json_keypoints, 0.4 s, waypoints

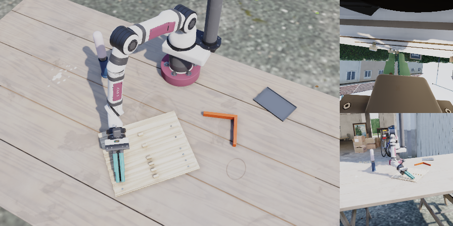R 550 41 28, 75 52 -40, -58 82 -2, 6. Camera 862 392 1091, -49 -25 -83, -46 89 0
{"arm": {"points": [459.7, -20.9, 75.9, 557.7, 30.7, 28.0, 542.7, 52.0, 27.4]}}

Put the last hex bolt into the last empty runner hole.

{"arm": {"points": [459.7, -21.0, 74.4, 556.1, 33.0, 26.4, 544.4, 49.6, 25.9]}}
